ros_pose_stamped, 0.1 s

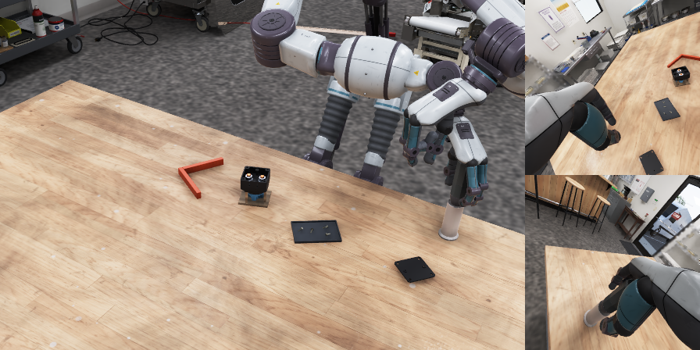R 542 481 898, 3 2 -100, 70 71 3, 66, tips 21 15 153, 34 101 155, 9 101 155. L 745 429 1074, 0 0 -100, -77 64 0, 4, tips 22 -41 154, 24 -76 155, 9 -54 93. Base. Camera 1772 676 1699, -71 -42 -56, -52 85 3
right_pose: {position: {x: 0.5415, y: 0.4808, z: 0.8977}, orientation: {x: 0.381, y: 0.924, z: 0.014, w: 0.013}}
right_gripper: {position: 0.0657}
right_thumb: {thumb_x: 0.0215, thumb_y: 0.0149, thumb_z: 0.1533}
right_index: {index_x: 0.0336, index_y: 0.1011, index_z: 0.1547}
right_middle: {middle_x: 0.0089, middle_y: 0.1008, middle_z: 0.1548}
left_pose: {position: {x: 0.7447, y: 0.4294, z: 1.0739}, orientation: {x: 0.424, y: -0.905, z: 0.001, w: 0.001}}
left_gripper: {position: 0.0037}
left_thumb: {thumb_x: 0.0216, thumb_y: -0.0407, thumb_z: 0.1536}
left_index: {index_x: 0.0239, index_y: -0.0756, index_z: 0.1551}
left_middle: {middle_x: 0.0087, middle_y: -0.0540, middle_z: 0.0931}
base: {forward: 0.0000, left: 0.0000, turn_left: 0.000}

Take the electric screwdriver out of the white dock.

right_pose: {position: {x: 0.5432, y: 0.4803, z: 0.8865}, orientation: {x: 0.381, y: 0.924, z: 0.015, w: 0.015}}
right_gripper: {position: 0.0660}
right_thumb: {thumb_x: 0.0216, thumb_y: 0.0148, thumb_z: 0.1533}
right_index: {index_x: 0.0336, index_y: 0.1015, index_z: 0.1547}
right_middle: {middle_x: 0.0089, middle_y: 0.1010, middle_z: 0.1548}
left_pose: {position: {x: 0.7448, y: 0.4293, z: 1.0744}, orientation: {x: 0.424, y: -0.905, z: 0.001, w: 0.001}}
left_gripper: {position: 0.0034}
left_thumb: {thumb_x: 0.0218, thumb_y: -0.0406, thumb_z: 0.1535}
left_index: {index_x: 0.0239, index_y: -0.0757, index_z: 0.1551}
left_middle: {middle_x: 0.0087, middle_y: -0.0540, middle_z: 0.0932}
base: {forward: -0.0002, left: 0.0000, turn_left: 0.000}
